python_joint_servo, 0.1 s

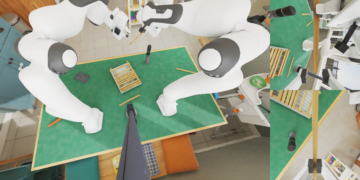R joints 17 -16 -5 134 19 44 -131, 563 -227 392, 28 31 -91, 69 60 41, 6. L joints 25 21 3 91 61 91 -25, 524 -87 414, -58 -69 -42, -27 -32 91, 30. Camera -105 -11 887, 35 -7 -93, -21 -98 0
right.servo_j([0.293, -0.287, -0.084, 2.336, 0.324, 0.769, -2.291])
right.gripper.move(0.006)
left.servo_j([0.434, 0.362, 0.049, 1.587, 1.070, 1.590, -0.433])
left.gripper.move(0.030)

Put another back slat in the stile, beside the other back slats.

right.servo_j([0.325, -0.268, -0.078, 2.314, 0.339, 0.749, -2.360])
right.gripper.move(0.000)
